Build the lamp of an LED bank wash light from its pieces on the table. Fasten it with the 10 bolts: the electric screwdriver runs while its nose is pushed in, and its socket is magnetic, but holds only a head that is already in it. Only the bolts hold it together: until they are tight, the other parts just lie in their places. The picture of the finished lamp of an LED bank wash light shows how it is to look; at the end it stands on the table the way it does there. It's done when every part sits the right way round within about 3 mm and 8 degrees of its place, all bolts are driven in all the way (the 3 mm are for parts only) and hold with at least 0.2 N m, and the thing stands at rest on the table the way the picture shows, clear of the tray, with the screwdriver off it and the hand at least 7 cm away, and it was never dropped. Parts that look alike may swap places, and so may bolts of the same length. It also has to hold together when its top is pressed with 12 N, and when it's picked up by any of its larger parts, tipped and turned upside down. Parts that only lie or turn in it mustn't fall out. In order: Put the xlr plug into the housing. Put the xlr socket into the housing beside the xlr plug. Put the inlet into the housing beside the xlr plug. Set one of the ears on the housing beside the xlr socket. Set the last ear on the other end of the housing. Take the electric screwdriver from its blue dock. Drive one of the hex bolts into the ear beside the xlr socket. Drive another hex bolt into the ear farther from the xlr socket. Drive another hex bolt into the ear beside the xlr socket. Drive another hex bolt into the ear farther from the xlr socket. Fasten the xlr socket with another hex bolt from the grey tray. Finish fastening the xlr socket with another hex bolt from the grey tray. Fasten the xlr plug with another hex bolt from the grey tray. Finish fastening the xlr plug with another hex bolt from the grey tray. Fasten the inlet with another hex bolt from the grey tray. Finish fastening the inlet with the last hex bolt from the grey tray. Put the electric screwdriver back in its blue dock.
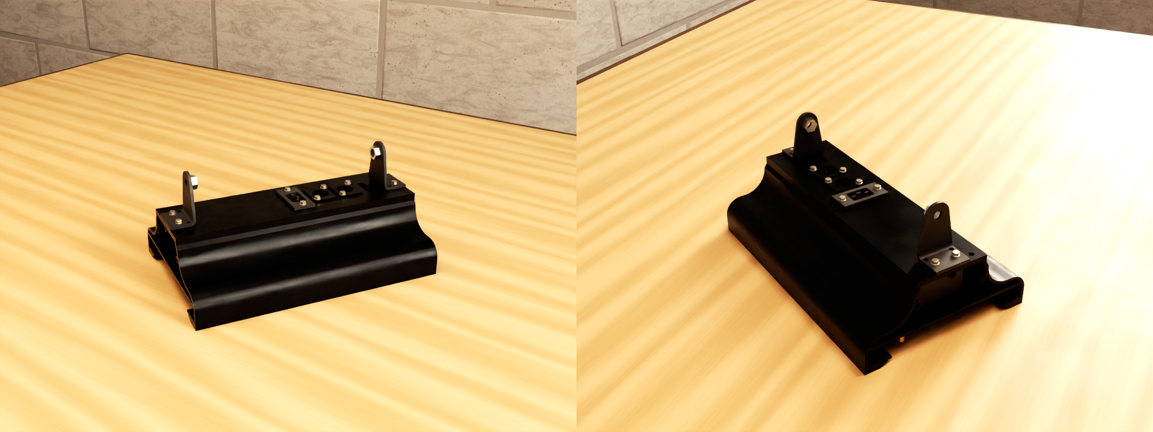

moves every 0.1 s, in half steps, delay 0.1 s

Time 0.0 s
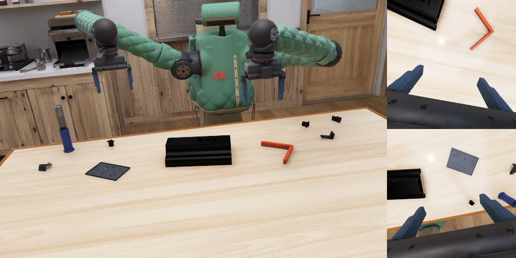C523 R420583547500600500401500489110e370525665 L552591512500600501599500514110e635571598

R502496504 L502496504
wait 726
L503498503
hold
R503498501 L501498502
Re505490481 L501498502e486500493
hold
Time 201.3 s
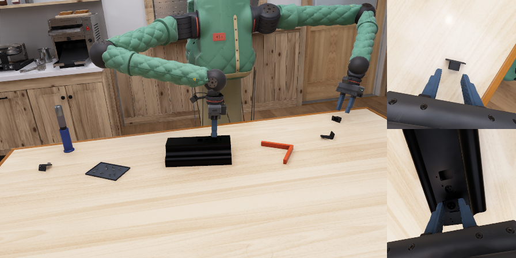C523 R509636548493599492506508599029e399555600 L664647615468593483452500587040e732550732

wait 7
R499498503498500501500
R501500502498498501500
R502500504
hold
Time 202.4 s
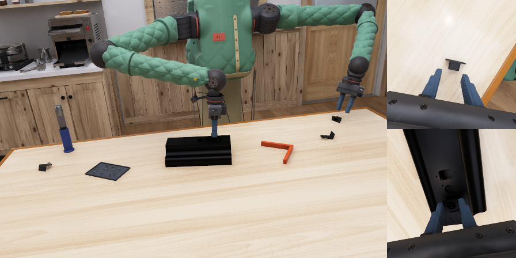C523 R509636548493599491505509599029e400555599 L664647615468593483452500587040e732550732

R500498504
R500500504
R500500504501500497500
R500498504505500496500
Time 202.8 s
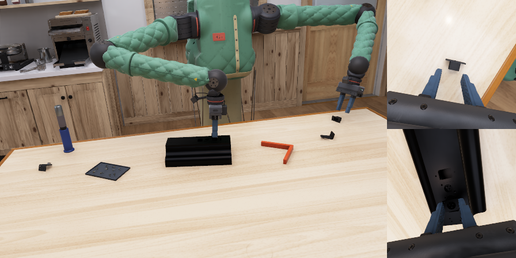C523 R510636549493599491505509599029e400555599 L664647615468593483452500587040e732550732

R499498503508500492500
R499500503508500492500
R496500502509500492500
R496500500509500492500
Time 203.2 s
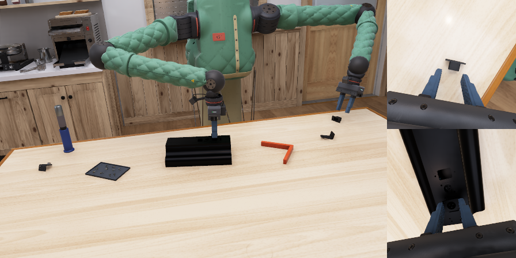C523 R510637548497600496506504600029e399556600 L664647615468593483452500587040e732550732

hold
R498498501501500497500
hold
hold
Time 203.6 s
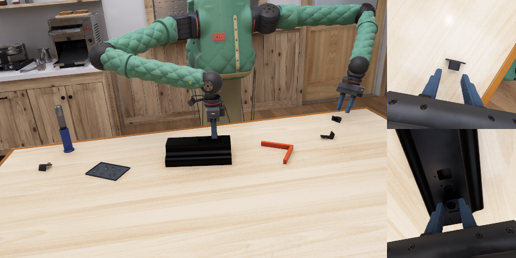C523 R509637548501600500506500600029e398557601 L664647615468593483452500587040e732550732

Re503616518
hold
hold
hold
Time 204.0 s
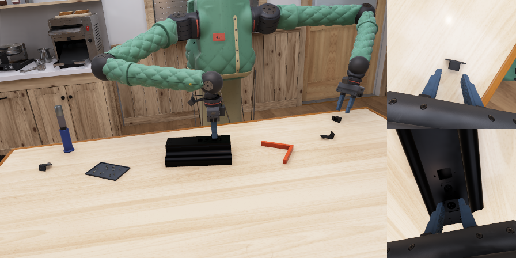C523 R510637548501600500505500600029e397569603 L664647615468593483452500587040e732550732

hold
R496504502
R496510502
R496512502
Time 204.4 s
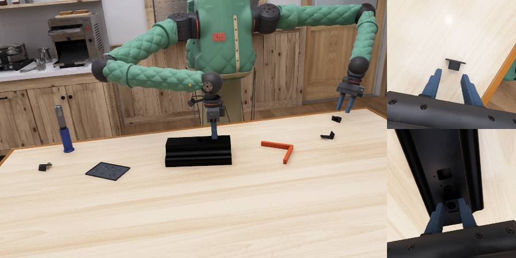C523 R510638548501600499505500600029e397571604 L664647615468593483452500587040e732550732

R496510502
R496508502
R496506502
R496504502
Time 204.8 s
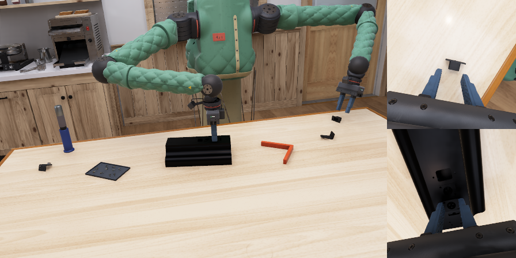C523 R509640548501600499505500600029e397573604 L664647615468593483452500587040e732550732

R496504502
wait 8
R496502502
R496498502
R496496502
hold
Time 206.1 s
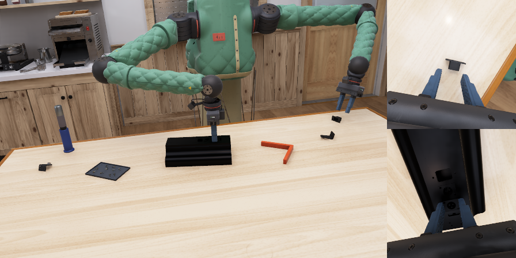C523 R509640548501600500505500600029e397573604 L664647615468593483452500587040e732550732

hold
hold
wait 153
L496500502
L490510502
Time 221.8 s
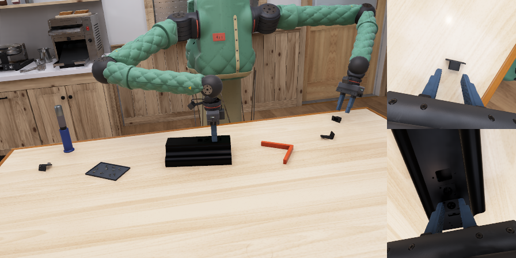C523 R509640548501600499505500600029e397573605 L664647615468593483452500587040e732550732

L483522501
L480532500
L484534498
L488526498
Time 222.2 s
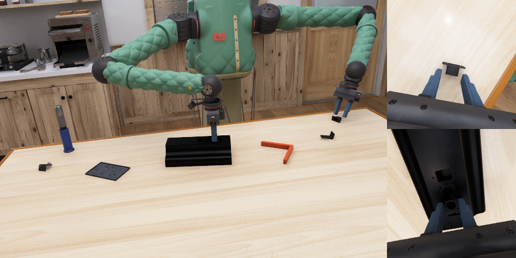C523 R509640548501600499505500600029e397573605 L661653614468593483452500587040e732552730

L490516498499500498500
L493506499
hold
hold
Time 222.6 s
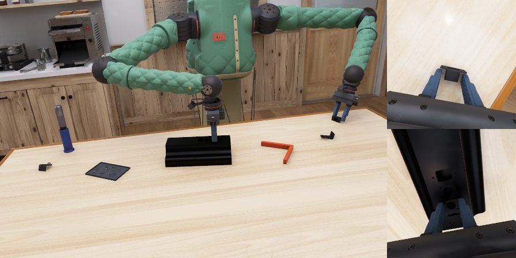C523 R509640548501600499505500600029e397573605 L660657614469593483452500587040e732555727

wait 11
R496496502501500502515 L499496503500500500460
R496496502501500502509
hold
hold
hold
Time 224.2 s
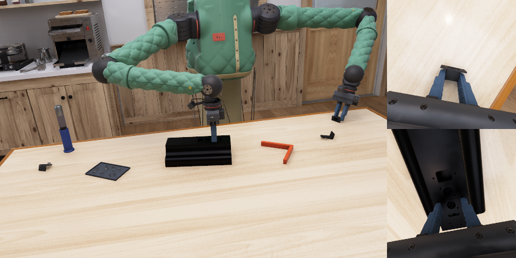C523 R509640548500600500506500600038e397573604 L660657614469593483452500588026e732555727

R498490501 L498490501
R501480502 L498478501
R513466505502496495500 L495464498
R528456510505490491500 L483452492497498503500
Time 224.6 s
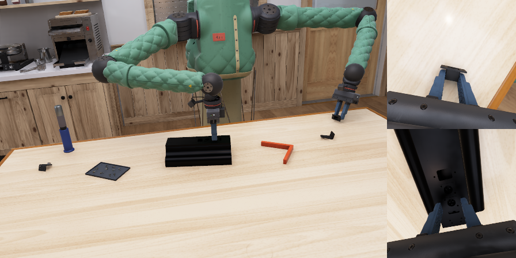C523 R510638548501600500505500600038e397572604 L660654614469593483451500587025e732554728

R552454515509482485500 L460450482495498509500
R575456523511476480500e540502472 L437456470491496515500
R587456526512472477500 L420462460488496518500
R592454526511470476522 L411464455484496520500
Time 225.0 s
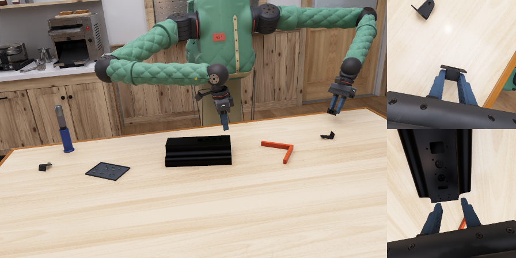C523 R523628552512599508490493599038e402571601 L649645608462590477449500586025e732554726

R590454527512470473500 L408464452485494521500e495528448
R589454530510472472500 L406464453485494521500
R589452530509472470500 L406464453485496521500
R590454529509472470500 L407466455485496521500
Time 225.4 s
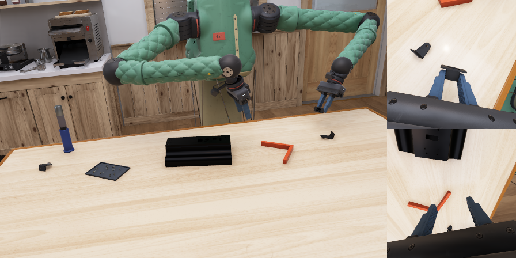C523 R544619558528594521466490593060e411573596 L629637597450580467446501584025e731560717

R591452525506474469500 L411464455485494521500
R592454526504474468500e560526479 L410466456484494524500e484540437
R581462527504478472500 L408466457484496524500
R563472525503484477500 L406464457485496521500
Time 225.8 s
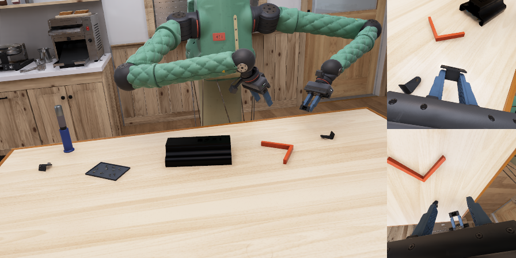C523 R564609563543584532446496584060e423579591 L610630587439566457443501582025e728568705

R541486520502490484500 L406464457487496521500
R518498512 L405464455485496521500
R505500507 L407464455486496523500e465558432
L413468459488496523500
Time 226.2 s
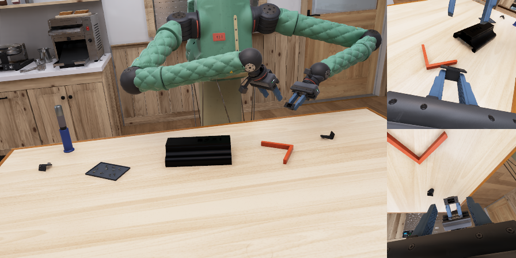C523 R572608566548580536440500580060e429583590 L590622576430550449441500580025e723579691

L432472468489496515500
L455480482491498510500
L480488493496498506500
L492494501
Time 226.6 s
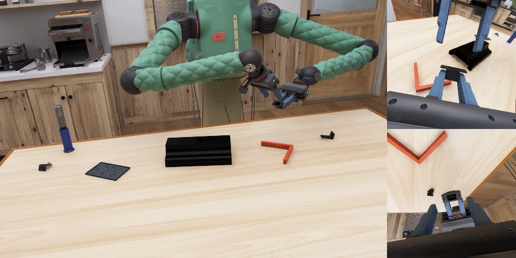C523 R573608566548580536441500580060e430583590 L577617570426539445439498579025e716590682

hold
hold
hold
hold
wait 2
